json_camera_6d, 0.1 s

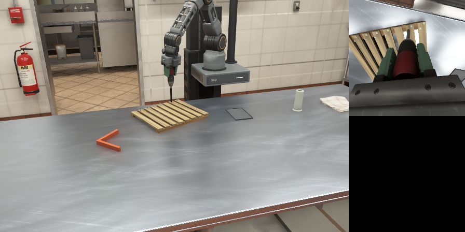R -23 -235 1673, -7 86 50, 82 -24 53, 35. Base. Camera 638, -2 -92 -40
{"arm": {"position": [-0.023, -0.235, 1.673], "rotation": [-0.573, -0.450, 0.685, 0.816, -0.240, 0.526], "gripper": 0.035}, "base": [0.000, 0.000, 0.000]}

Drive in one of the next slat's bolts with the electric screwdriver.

{"arm": {"position": [-0.023, -0.232, 1.674], "rotation": [-0.572, -0.452, 0.685, 0.817, -0.236, 0.527], "gripper": 0.026}, "base": [0.000, 0.000, 0.000]}
